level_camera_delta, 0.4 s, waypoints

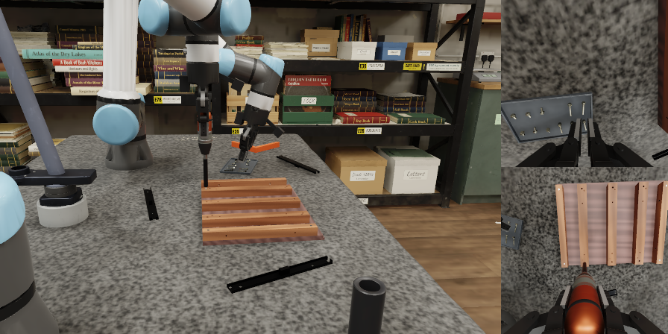R -109 189 929, 0 100 -1, 9 -1 -100, 35. L -17 319 1155, -28 96 -4, -23 -10 -97, 8. Camera 379, 0 30 95, 100 -1 0

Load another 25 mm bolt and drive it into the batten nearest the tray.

R499505499500500500490 L500500500500500500501
